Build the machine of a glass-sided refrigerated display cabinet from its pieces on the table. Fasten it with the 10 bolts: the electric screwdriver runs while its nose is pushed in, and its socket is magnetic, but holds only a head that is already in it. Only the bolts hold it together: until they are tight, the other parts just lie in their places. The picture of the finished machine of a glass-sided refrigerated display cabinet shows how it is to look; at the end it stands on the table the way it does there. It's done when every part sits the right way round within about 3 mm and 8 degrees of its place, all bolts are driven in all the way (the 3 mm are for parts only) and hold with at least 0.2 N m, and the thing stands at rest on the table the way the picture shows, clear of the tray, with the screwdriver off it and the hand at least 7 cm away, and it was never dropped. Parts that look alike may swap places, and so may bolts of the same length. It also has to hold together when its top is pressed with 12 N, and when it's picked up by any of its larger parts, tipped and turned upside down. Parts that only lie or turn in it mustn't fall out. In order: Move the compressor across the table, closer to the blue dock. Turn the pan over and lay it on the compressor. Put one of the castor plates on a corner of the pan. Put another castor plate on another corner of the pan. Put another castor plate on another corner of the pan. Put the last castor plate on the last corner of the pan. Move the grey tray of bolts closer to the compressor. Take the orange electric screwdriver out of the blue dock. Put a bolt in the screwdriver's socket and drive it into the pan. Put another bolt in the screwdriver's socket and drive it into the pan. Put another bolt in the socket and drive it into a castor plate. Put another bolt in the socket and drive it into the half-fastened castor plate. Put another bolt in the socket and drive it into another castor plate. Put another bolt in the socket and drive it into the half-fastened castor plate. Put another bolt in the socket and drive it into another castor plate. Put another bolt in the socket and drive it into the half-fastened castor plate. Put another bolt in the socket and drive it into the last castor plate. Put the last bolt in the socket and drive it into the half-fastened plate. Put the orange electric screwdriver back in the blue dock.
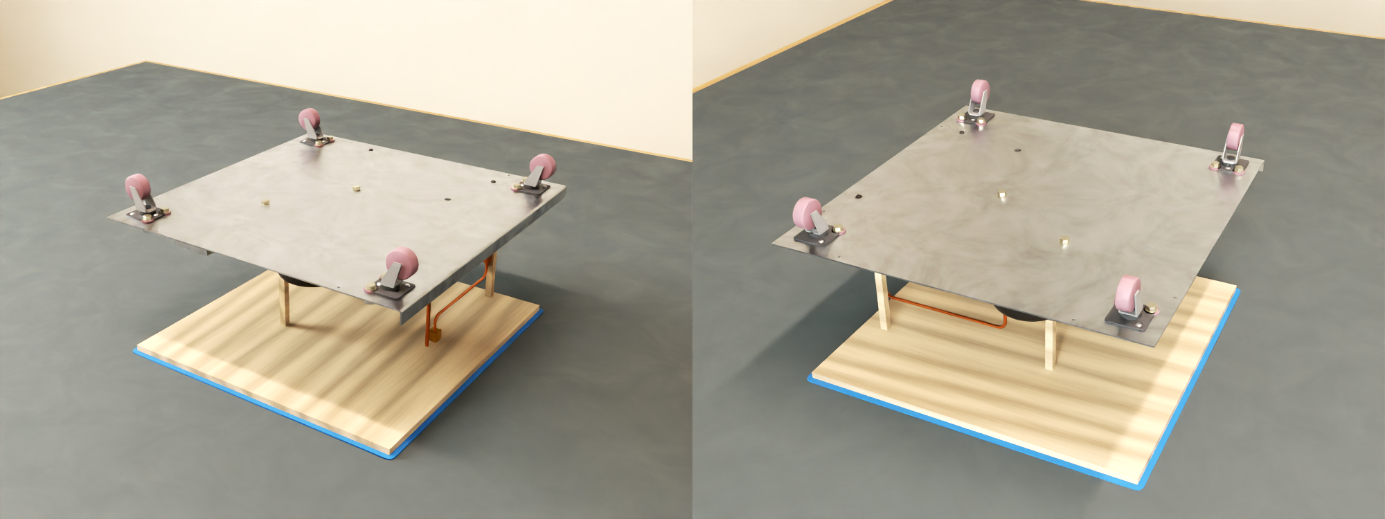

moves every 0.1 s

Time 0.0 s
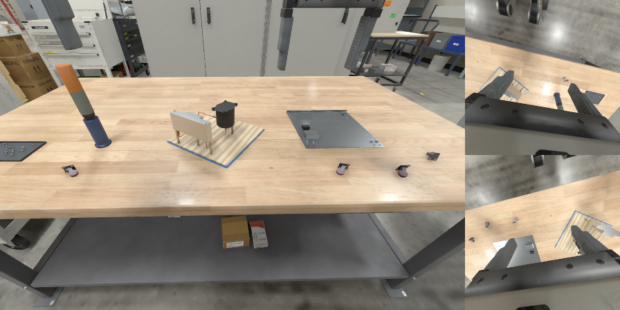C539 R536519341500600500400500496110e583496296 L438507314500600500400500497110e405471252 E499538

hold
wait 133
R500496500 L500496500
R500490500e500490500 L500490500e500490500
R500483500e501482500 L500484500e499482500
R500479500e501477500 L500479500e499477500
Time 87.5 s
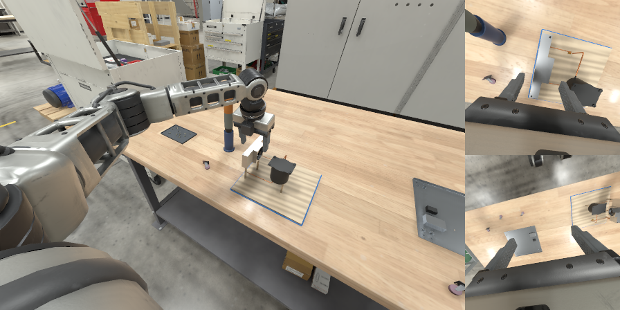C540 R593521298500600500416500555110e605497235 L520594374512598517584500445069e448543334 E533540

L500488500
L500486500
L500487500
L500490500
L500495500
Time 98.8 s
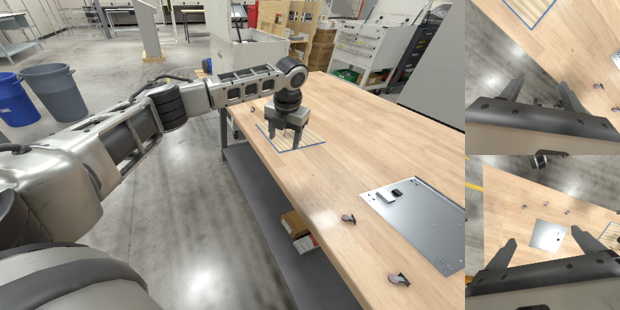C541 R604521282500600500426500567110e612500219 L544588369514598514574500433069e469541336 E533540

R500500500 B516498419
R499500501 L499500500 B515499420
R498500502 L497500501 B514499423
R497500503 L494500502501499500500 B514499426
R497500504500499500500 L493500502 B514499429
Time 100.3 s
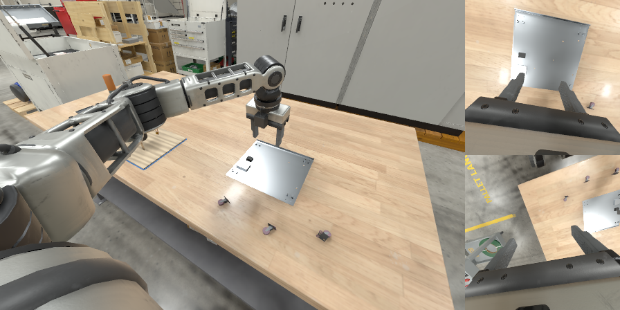C540 R597522294500600500419500559110e607499230 L527588373512598517581500441069e455543336 E533540

R492500511500497500500 L484500503500497500500e486497500 B502500492
R492500511500497500500 L484500504500497500500
R493500509 L486499503500498500500
R495500506500499500500 L490500501500498500500
R497500503500499500500 L494501501
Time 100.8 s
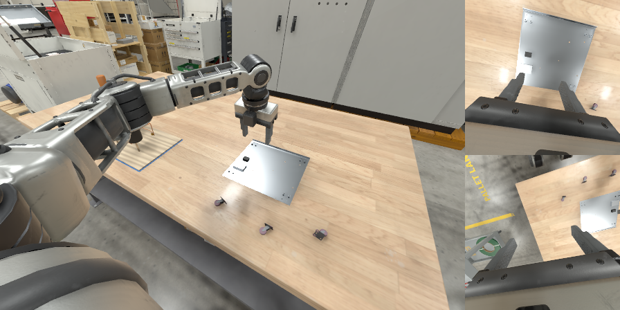C540 R596522299500600500416500555110e607498235 L522588374511598517584500446069e450542334 E533540

R499500501
hold
hold
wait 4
E492503
E471511
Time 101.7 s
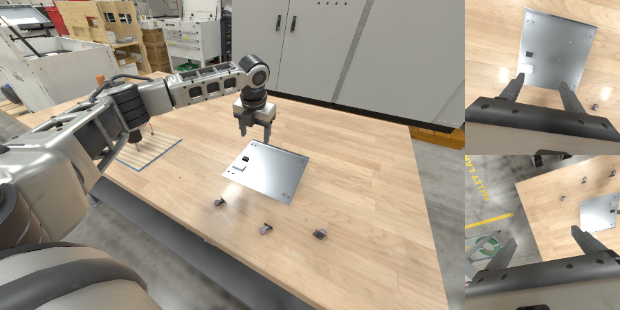C540 R595522299500600500416500554110e607498236 L521588374511598518585500447069e450542334 E533540

E449520
E439524
E451519
hold
hold
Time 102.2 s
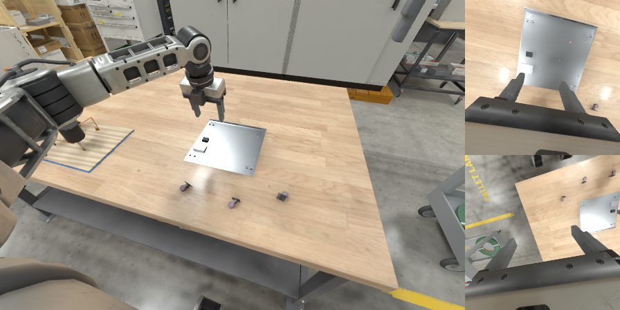C546 R572520320500600500405500532110e599496261 L482586375507598520595500469069e423540319 E518546

hold
hold
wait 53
B501500501
R498500501 L497500500 B507500507
R494500504500498500500 L491500499500498500500 B516500516
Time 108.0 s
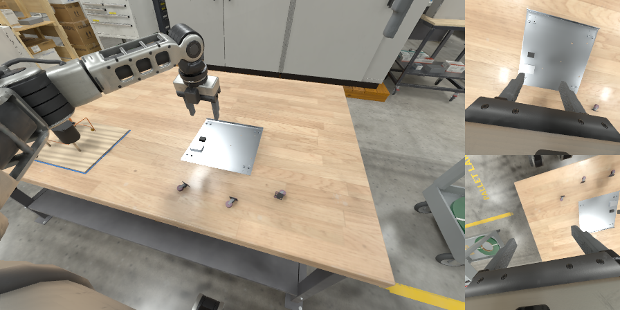C546 R570518323500600500404500529110e598495264 L478585375506598520596500471069e421539318 E518546

R491501508500497500500 L487501499500497500500 B520500519
R494501507 L491502500 B514500512
R502500498500501500500 L503500500500501500500
R507499491500502500500 L512498499500502500500
R508499493500502500500 L512498500500502500500
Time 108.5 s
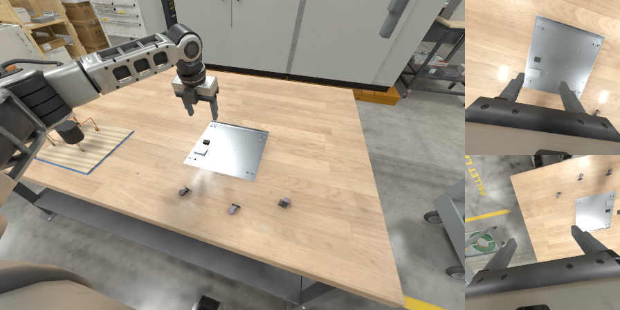C546 R568516324500600500405500530110e596493266 L478583377506598520596500470069e419537320 E518546

R505500498 L506501502
R501500500
hold
hold
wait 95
L500502500
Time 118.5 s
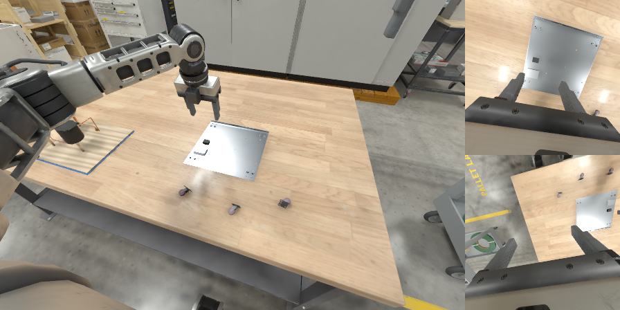C546 R570516323500600499405500531110e597493265 L479583377506598520595500470069e420537321 E518546

L498507499498500501500
L496514499496500502495
L494522499494501502500
L491528498492501502500
L490534497490501503500
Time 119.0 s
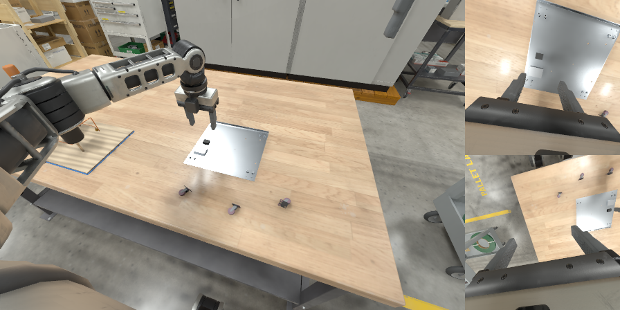C546 R569516323500600499405500531110e597493265 L476594376503600509595500469064e422540321 E518546

L490536497491501503500
L492532498494501502500
L495525499496500502493
L498519499498500501500
L500512499
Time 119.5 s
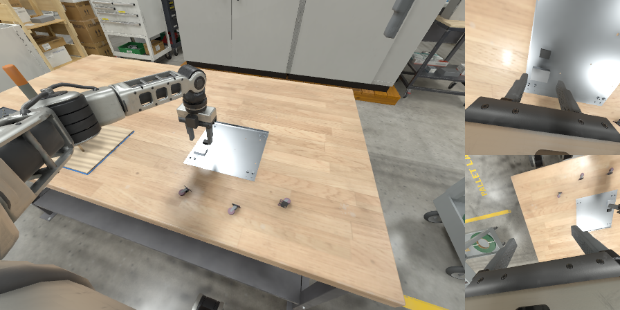C546 R570516323500600499405500531110e597493265 L473609375500600499595500468057e427546321 E518546

L500505500
L500501500
hold
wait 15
L500502500
L499506501
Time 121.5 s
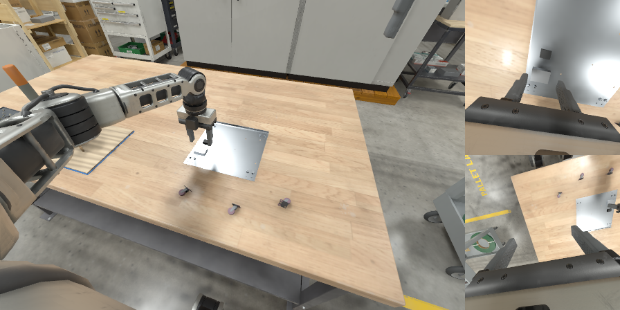C546 R570516323500600499405500531110e597493265 L473610375500600500595500468057e427547321 E518546

L498510501
L497512500
L498512499500500500503
L499510499
L500509500500500500497
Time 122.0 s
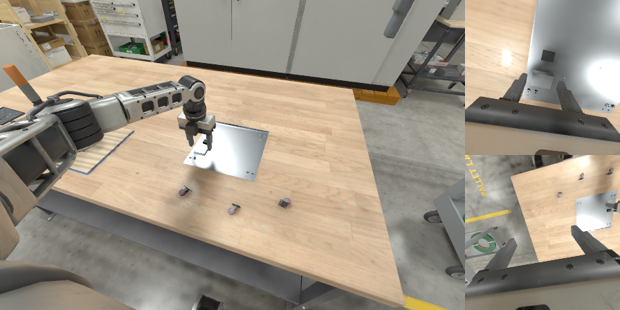C546 R570516323500600499405500531110e597493265 L472615375500600500595500468060e427549320 E518546

L500509500
L500508500
L500507500
L500506500501500500505
hold
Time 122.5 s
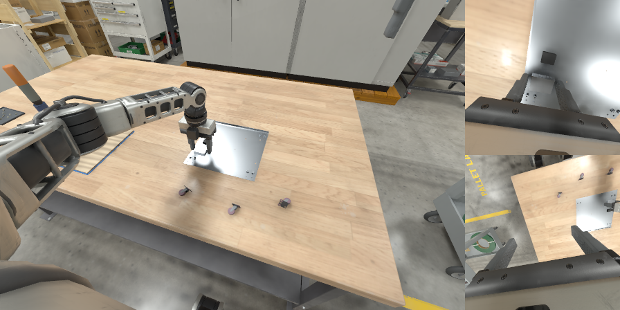C546 R570516323500600499405500531110e597493265 L472620375500600500595500468055e428551320 E518546

hold
hold
L500500500500500500490
hold
hold
hold
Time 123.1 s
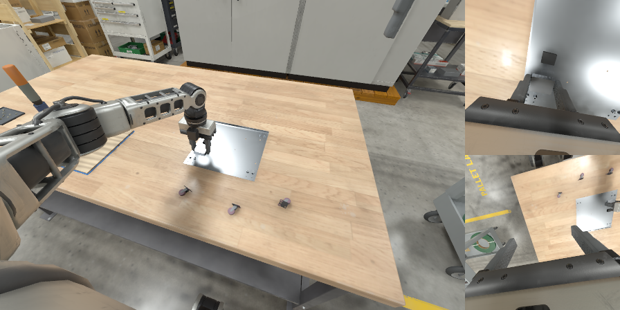C546 R570516323500600499405500531110e597493265 L472620375500600500595500468045e428551320 E518546

L500500500500500500490
hold
hold
hold
L500500500500500500490
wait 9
L500498500
L500494500
L500490500
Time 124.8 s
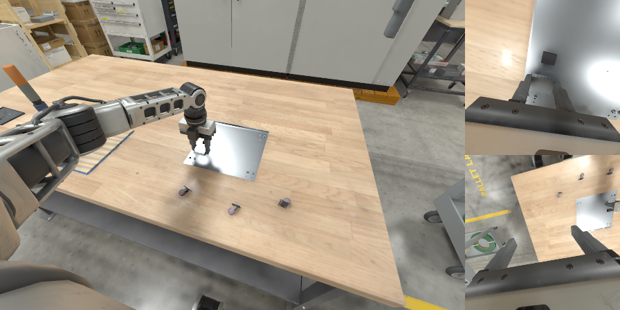C546 R570516323500600499405500531110e597493265 L472619375499600500595501468042e428551320 E518546

L500487500
L501484501500500498500
L501485501
L501487501501500498500
L501488500e496493501
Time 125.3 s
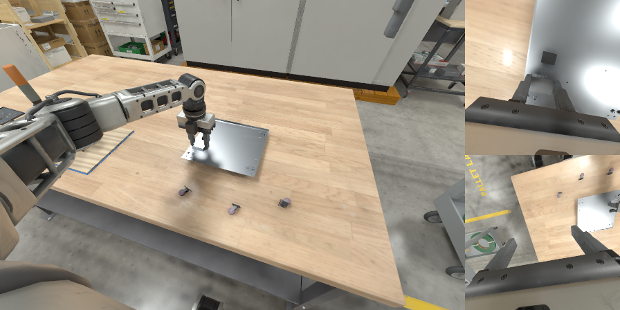C546 R570516323500600499405500531110e597493265 L471613375499600500595501468042e427548320 E518546

L501490500
hold
L500498500500500498500
hold
hold
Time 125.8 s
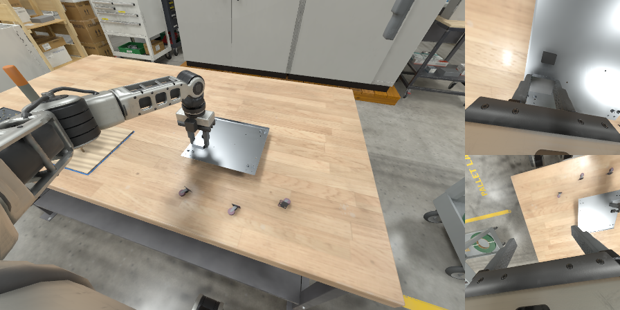C546 R569517323500600499405500531110e597493265 L472612375500600500595500468042e426547320 E518546

hold
hold
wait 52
L500495500501497499500
L499492499501494499500
L499488498500492498500
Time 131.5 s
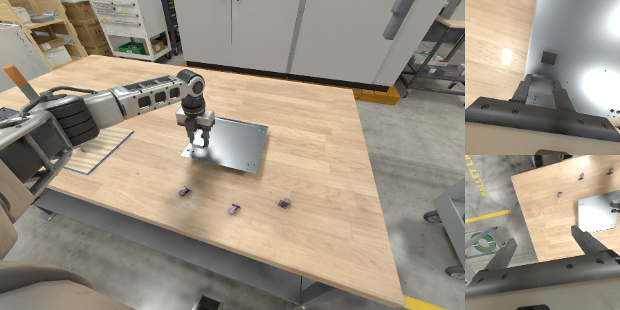C546 R570517323500600499405500531110e597493265 L471610375499600500596501472042e425547320 E518546

L498485498500490498500
L498482498501487498500
L497481498501486499500
L498481498500486499500
L499482497500486498500
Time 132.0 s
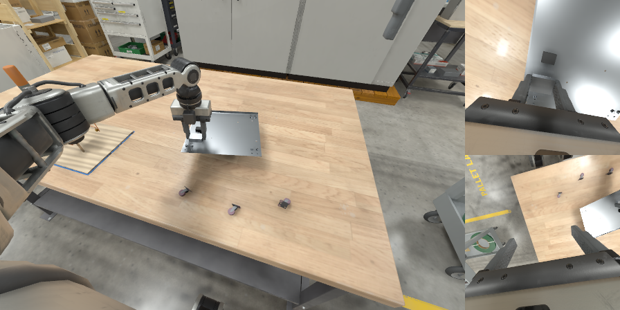C546 R570517323500600499405500531110e597493265 L470602374499600500600501496042e422544320 E518546

L500482497501486498500
L501482497501486499500
L504483496500486499500
L505485495500486499500
L507486495501486499500e499493501
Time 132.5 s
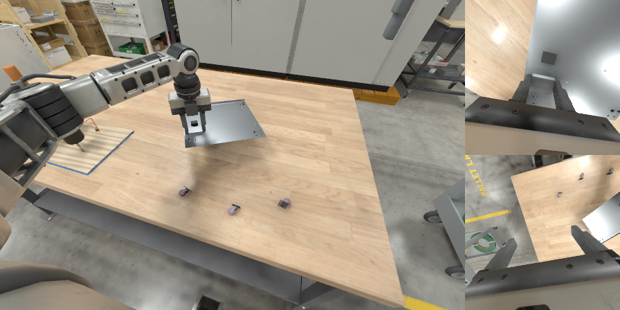C546 R570517323500600499405500531110e597493265 L470595372500600499598500522042e421542320 E518546

L508485494501486499500
L509485494501486499500
L511486493501486499500
L512487493501486499500
L513487492501487499500
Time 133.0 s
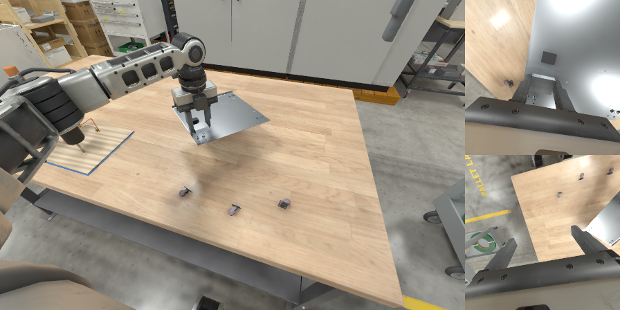C546 R570517323500600499405500531110e597493265 L476588368500600499586500551042e422540321 E518546

L515487492501486499500
L517488492502486499500
L519489491502486500500
L520489491501486500500
L520489491501486499500
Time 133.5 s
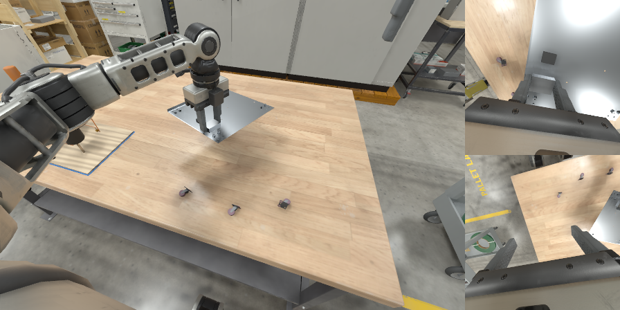C546 R570517323500600499405500531110e597493265 L485582363500600500569500573042e427539322 E518546

L521490490501487499500
L523491489501487500500
L524491489502486500500e516495505
L526491489502486500500
L528492488501486500500
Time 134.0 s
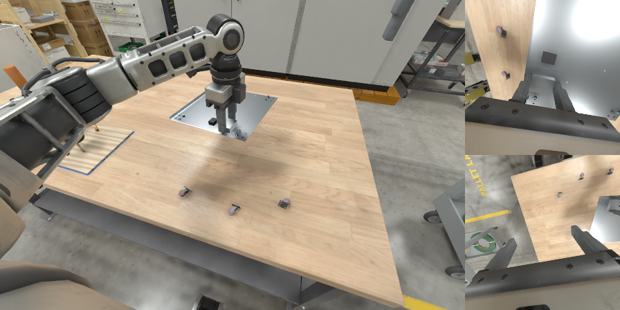C546 R570517323500600499405500531110e597493265 L496578358500600500549500587042e435538324 E518546

L530493487501486500500
L531494487502486500500
L532494487502486500500
L532494487501487500500
L529494488501488500500e525494500
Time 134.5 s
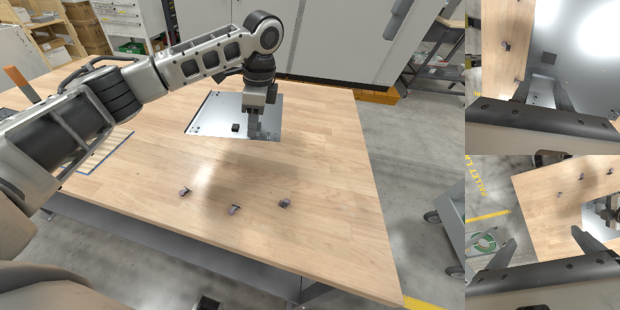C546 R570517323500600499405500531110e597493265 L515576350500600500520500598042e449537325 E518546

Re499502500 L525495489502489500500e520490500
L519496492502492500500e515490500
Re499501500 L512497495501495501500e511492500
L506497497
hold
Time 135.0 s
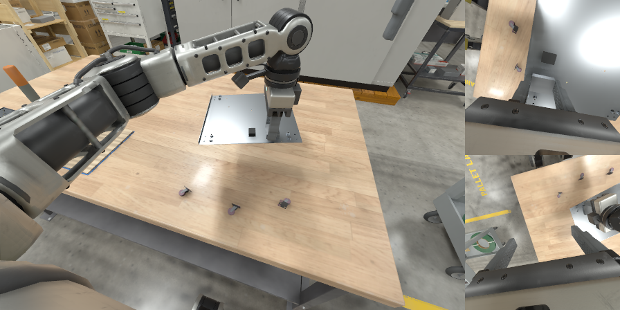C546 R570517323500600499405500531110e597493265 L524575346500600500506500600042e456534325 E518546

hold
L499498500502499501500
L500498500
L500498501501500501500
hold
